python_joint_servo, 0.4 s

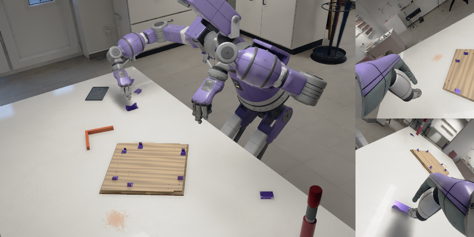R joints 85 81 -62 90 124 -72 -83, 434 -377 71, 0 4 -100, 16 99 4, 9, tips 15 29 124, 15 63 125, 6 44 74, -10 40 66. L joints 153 77 -90 119 80 -92 54, 471 331 319, 0 0 -100, -97 -25 0, 5, tips 15 -32 124, 15 -62 125, 7 -44 74, -10 -41 66. Torso joints 339. Base. Camera 1055 1163 983, -42 -72 -55, -84 54 -6
right.servo_j([1.481, 1.422, -1.080, 1.564, 2.171, -1.264, -1.447])
right.gripper.move(0.009)
right.move_thumb(0.015, 0.029, 0.124)
right.move_index(0.015, 0.063, 0.125)
right.move_middle(0.006, 0.044, 0.074)
right.move_ring(-0.010, 0.040, 0.066)
left.servo_j([2.675, 1.344, -1.567, 2.078, 1.397, -1.607, 0.944])
left.gripper.move(0.005)
left.move_thumb(0.015, -0.032, 0.124)
left.move_index(0.015, -0.062, 0.125)
left.move_middle(0.007, -0.044, 0.074)
left.move_ring(-0.010, -0.041, 0.066)
torso.move(0.339)
base.move(0.000, 0.000, 0.000)

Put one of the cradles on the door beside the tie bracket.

right.servo_j([1.451, 1.409, -1.090, 1.551, 2.170, -1.233, -1.474])
right.move_thumb(0.014, 0.030, 0.125)
right.move_index(0.015, 0.064, 0.125)
